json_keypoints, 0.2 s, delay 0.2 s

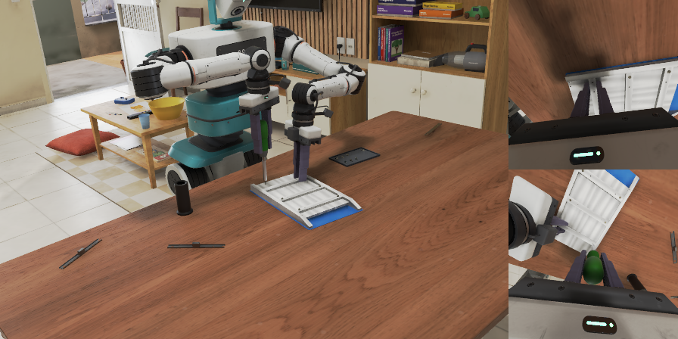R 381 -138 157, 0 0 -100, 21 -98 0, 35. L 403 -15 29, -2 -11 -99, 99 -17 0, 17. Base. Camera 1553 -1097 722, -73 57 -39, 64 77 -7
{"right": {"points": [380.7, -137.6, 277.2, 375.1, -111.1, 157.1, 386.6, -164.5, 157.2]}, "left": {"points": [405.3, -2.2, 148.5, 420.8, -17.9, 29.2, 384.7, -11.8, 29.3]}, "base": [0.0, 0.0, 0.000]}

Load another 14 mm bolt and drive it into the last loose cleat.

{"right": {"points": [380.6, -137.6, 278.0, 378.7, -128.0, 158.0, 382.9, -147.5, 158.0]}, "left": {"points": [404.8, -1.2, 148.6, 412.6, -15.6, 29.3, 392.9, -12.2, 29.3]}, "base": [-0.1, 0.0, 0.000]}
